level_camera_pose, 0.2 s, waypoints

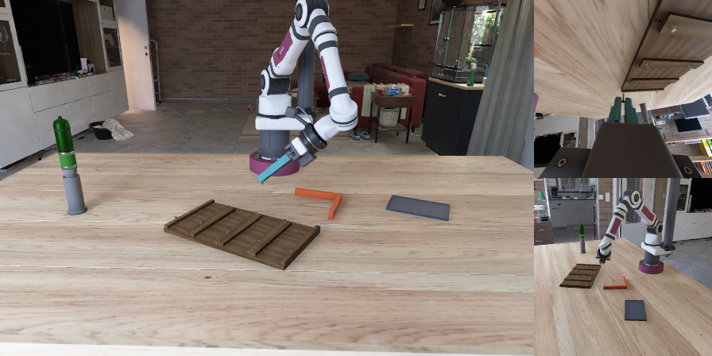R -8 315 883, -74 66 15, -37 -20 -91, 6. Camera 410, 0 34 94, 100 0 0
R498579471426566515463480409006

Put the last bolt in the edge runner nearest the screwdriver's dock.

R486580471418553520468486406004
